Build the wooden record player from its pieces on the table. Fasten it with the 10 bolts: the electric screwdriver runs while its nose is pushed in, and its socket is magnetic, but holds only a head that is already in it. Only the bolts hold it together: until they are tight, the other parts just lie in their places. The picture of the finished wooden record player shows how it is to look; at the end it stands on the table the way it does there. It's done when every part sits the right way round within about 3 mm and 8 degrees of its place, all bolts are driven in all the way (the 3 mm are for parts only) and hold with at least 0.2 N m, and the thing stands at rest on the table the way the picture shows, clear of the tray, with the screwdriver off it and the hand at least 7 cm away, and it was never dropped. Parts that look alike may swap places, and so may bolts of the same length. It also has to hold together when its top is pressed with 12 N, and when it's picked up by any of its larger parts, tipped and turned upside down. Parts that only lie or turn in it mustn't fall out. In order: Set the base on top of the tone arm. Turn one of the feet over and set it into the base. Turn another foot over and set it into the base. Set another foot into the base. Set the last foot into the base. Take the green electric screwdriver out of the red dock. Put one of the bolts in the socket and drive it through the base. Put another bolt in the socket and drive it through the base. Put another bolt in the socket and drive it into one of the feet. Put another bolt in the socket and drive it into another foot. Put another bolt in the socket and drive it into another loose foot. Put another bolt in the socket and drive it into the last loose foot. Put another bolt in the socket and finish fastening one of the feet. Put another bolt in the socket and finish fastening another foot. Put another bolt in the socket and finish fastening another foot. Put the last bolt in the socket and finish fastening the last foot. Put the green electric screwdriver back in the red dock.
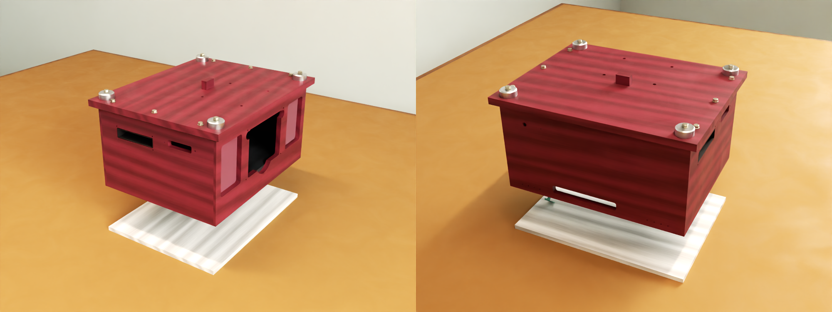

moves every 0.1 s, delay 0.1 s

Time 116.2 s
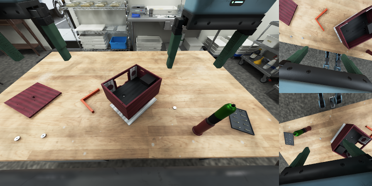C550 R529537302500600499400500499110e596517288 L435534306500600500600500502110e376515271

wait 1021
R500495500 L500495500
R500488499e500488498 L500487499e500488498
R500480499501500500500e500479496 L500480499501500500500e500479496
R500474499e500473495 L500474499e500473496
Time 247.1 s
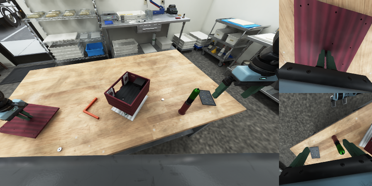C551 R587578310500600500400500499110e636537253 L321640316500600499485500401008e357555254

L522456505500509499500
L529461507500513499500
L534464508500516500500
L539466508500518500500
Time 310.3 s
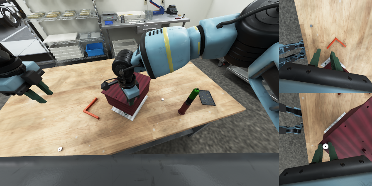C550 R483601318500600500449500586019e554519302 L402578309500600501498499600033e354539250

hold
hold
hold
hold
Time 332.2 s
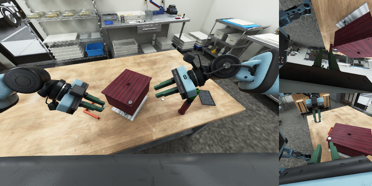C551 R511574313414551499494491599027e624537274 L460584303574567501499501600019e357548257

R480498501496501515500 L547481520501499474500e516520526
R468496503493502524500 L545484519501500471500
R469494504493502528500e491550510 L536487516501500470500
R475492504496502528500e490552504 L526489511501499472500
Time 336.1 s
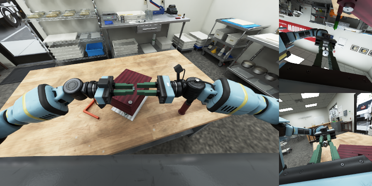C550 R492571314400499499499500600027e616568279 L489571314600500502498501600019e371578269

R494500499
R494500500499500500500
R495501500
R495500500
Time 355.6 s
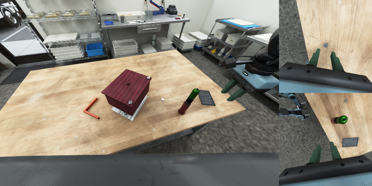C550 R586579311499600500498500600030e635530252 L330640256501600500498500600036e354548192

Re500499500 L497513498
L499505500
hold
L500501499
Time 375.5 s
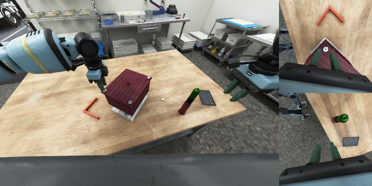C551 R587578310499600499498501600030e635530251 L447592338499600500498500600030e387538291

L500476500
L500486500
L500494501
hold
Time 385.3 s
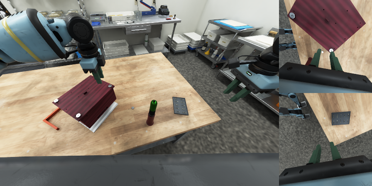C551 R587578310499600499498501600030e635530251 L447581338499600500498500600030e387533290

hold
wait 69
L504502500
L510504500500500501500
L518511500
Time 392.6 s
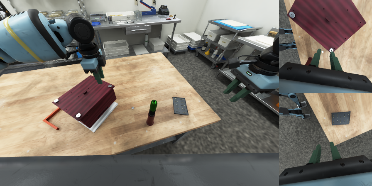C550 R587578310499600499498501600030e636530251 L448582338499600500498500600030e388533291

L525519501500500500505
L530526502
L533531502
L532535502
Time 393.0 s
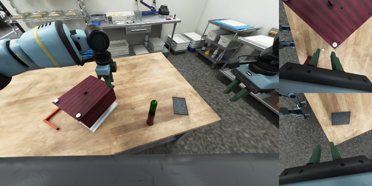C550 R587578310500600499498501600030e635530251 L460590339498600500498500600035e395536295

L529537501e523515511
L526540501
L524542501500500500504
L522543501
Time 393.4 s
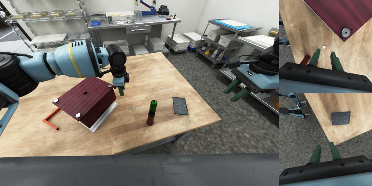C550 R587578310500600499498501600030e635530251 L472607339498600500498500600036e405543300

L519544501501500499497
L515545500e516522502
L513546499
L510543500
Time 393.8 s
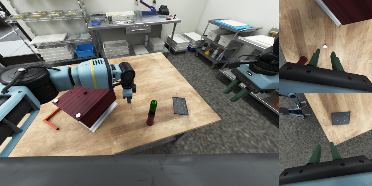C551 R587578310499600499498500600030e635530251 L480627340499600500498500600036e414554302

L506542499
L503531501
L502520500
L501509500
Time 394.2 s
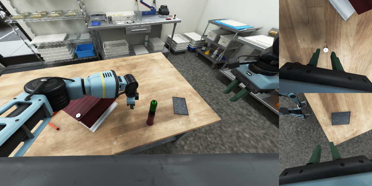C551 R587578310500600499498501600030e635530251 L482642339499600500498500600036e419564302

hold
hold
hold
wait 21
L500500500500500500503
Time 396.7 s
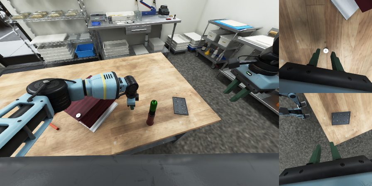C550 R587578310499600499498501600030e635530251 L482644339499600500498500600036e420566302

L500501501
L500504501500500500495
L501506501500500500493e503500501
L501506501
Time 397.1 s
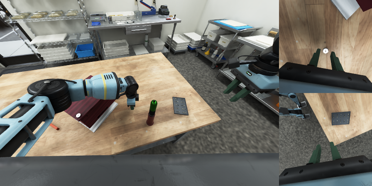C550 R587578310499600499498501600030e635530251 L482645340499600500498500600032e420566301

L501505501
L500505500
L500505500
L500505501
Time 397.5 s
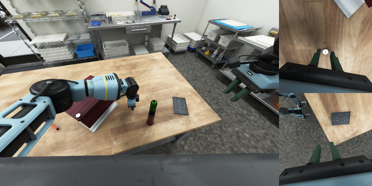C550 R587578310499600499498501600030e635530251 L483647340499600500498500600032e421566301

L501506501
L501506501500500499500
L501505500
L501505500
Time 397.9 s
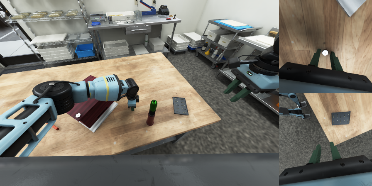C551 R587578310499600499498501600030e635530251 L483649340500600500498500600032e422568301

L501505500
L500504500
L500500500
hold
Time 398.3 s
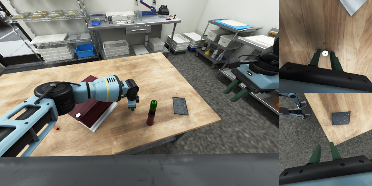C550 R587578310499600499498501600030e635530251 L483650340500600500498500600032e423569301

hold
hold
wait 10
L500500500500500500468
hold
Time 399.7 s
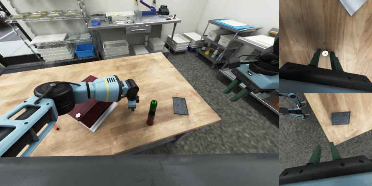C550 R587578310499600499498501600030e635530251 L483650340500600500498500600032e422569301

hold
hold
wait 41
L499495500
L498488501500500501500
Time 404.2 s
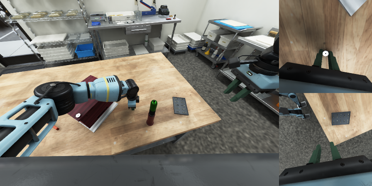C550 R587578310499600499498501600030e635530251 L483650340500600500498500600019e422569301

L497474501
L497461500
L497452500e489473504
L498450501499500500500
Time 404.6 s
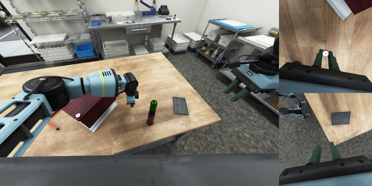C551 R587578310499600499498501600030e635530251 L482637340499600501498499600019e419563302

L496449502
L492450502
L487450504e487472499
L484450505
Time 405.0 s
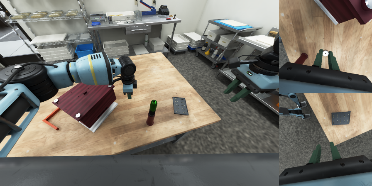C551 R587578310499600499498501600030e635530251 L479615341499600500498500600019e414552303

L482450506
L481451507
L477453509e487475494
L471457511
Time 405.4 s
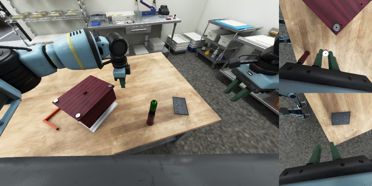C550 R587578310499600499498501600030e635530251 L471593344499600500498500600019e409541301

L466462513
L463466514
L461471515
L460476517
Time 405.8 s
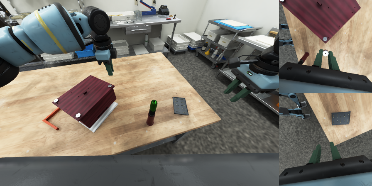C550 R587578310499600499498501600030e636530251 L456577350499600500498500600019e402533298

L456485519e487492493
Re500500500 L452493520
L451504519
L453510518
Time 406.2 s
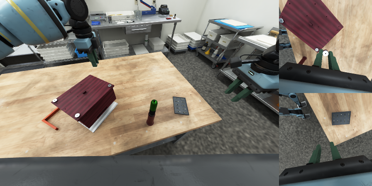C551 R587577310499600500498500600030e635530251 L437571357499600500498500600019e396529294

L456527515
L461531514
L471536511
L481538509
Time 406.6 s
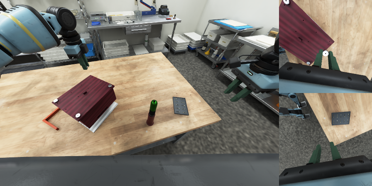C551 R587578310499600499498501600030e636530251 L419582364499600499498501600019e391534293

L490530506
L496519503
L499508502
hold
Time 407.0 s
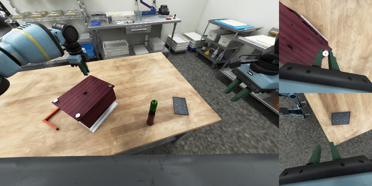C551 R587578310499600499498501600030e635530251 L415593366499600500498500600019e390541293

L500500500
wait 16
L500501500
L501504500
L501505500
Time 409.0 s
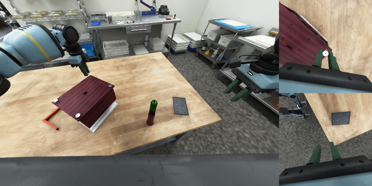C550 R587578310499600499498501600030e635530251 L415594366499600500498500600019e391541293

L501506500
L501506501
L501506501
L501506501
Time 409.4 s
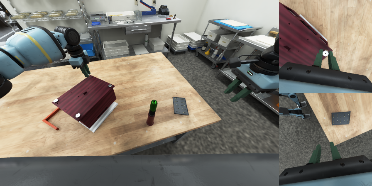C550 R587578310499600499498501600030e635530251 L415596367499600500498500600019e391543294

L501506501
L501505501
L501505501
L501506501500500499500
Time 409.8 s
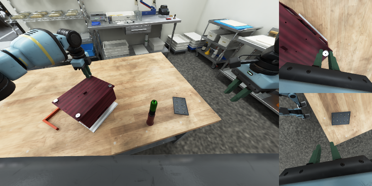C551 R587578310499600499498501600030e635530251 L416599367499600500498500600019e391544294

L501506501
L500505500
L500504500
L500500500
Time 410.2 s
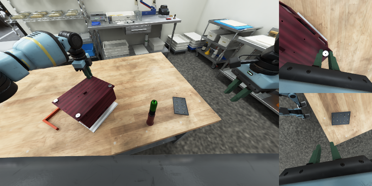C550 R587578310499600499498501600030e635530251 L416601367500600500498500600019e392545294

hold
hold
hold
hold
hold
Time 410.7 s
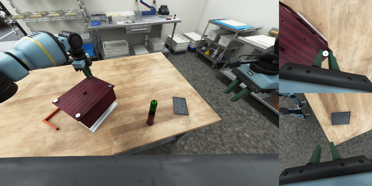C550 R587578310499600499498501600030e635530251 L416601367500600500498500600019e392545294

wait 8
L500500500500500500515
L500500500500500500511
hold
hold
hold
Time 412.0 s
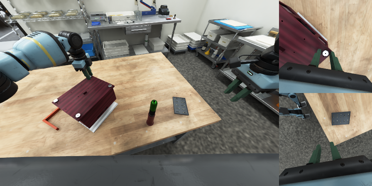C550 R587578310499600499498501600030e635530251 L416601367500600500498500600030e392545294

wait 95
L500499500
L499494500
L499487499500501501500
L505477496501505501500
L513469491501512500500
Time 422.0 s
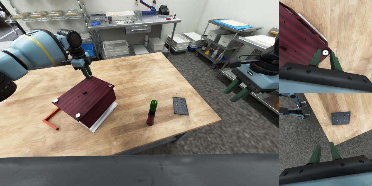C551 R587578310499600499498501600030e636530251 L416598367499600500498500600030e392544294

L523471484500520500500
L532479479500527500500
L537485475500529501500e497490497
L538487473501529503500
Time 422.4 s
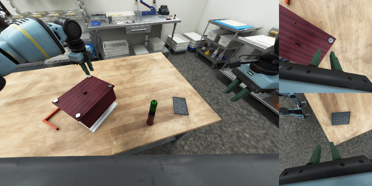C550 R587578310499600499498501600030e635530251 L425587361499600501526499596030e389539293

L540489472502528504500
L543491471502526504515
L544493472503525504500
L544495472503524504524e512492506
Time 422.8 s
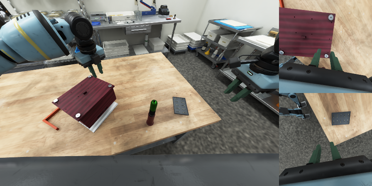C550 R587578310499600499498501600030e636530251 L443582349495600505563499577034e390536293

L544497472504523503500
L543498473504523503500
L542497474504523502500
L541500474504523502500
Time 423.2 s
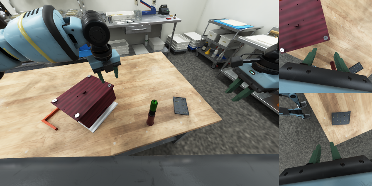C551 R587577309499600499498501600030e636529250 L462579336492599514587500550058e397532295

L540501473505524501500e519495506
L541502471505524501500
L542502471505525500500
L543505472505526500500
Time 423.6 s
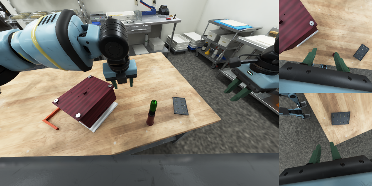C550 R587578310499600500498500600030e635530251 L480580325497597524599499516058e406531299

L542503476506528499500
L539506478507528499500e521500505
L535510479507526498500
L531512480508523497500
